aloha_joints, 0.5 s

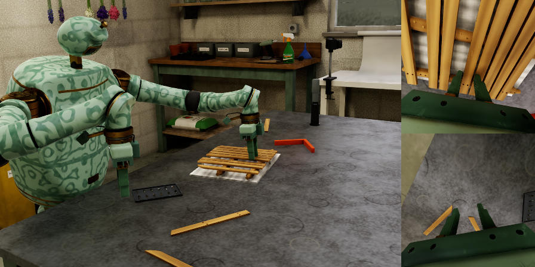R joints 98 61 -69 105 138 -132 52, 520 -330 902, 0 0 -100, -64 77 0, 42. L joints 84 36 -56 73 106 -122 -110, 654 290 805, 8 0 -100, 0 100 0, 28. Torso joints 176. Base. Camera 1126 -1182 1314, -40 88 -26, 91 41 -4
[1.461, 0.622, -0.984, 1.271, 1.843, -2.125, -1.911, 0.25, 1.719, 1.062, -1.200, 1.835, 2.417, -2.307, 0.911, 0.38, 0.176, 0.000, 0.000, 0.000]

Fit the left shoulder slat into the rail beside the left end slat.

[1.559, 0.632, -1.004, 1.278, 1.970, -2.236, -1.830, 0.25, 1.670, 0.870, -1.192, 1.661, 2.297, -2.284, 0.813, 0.39, 0.176, 0.000, 0.000, 0.000]
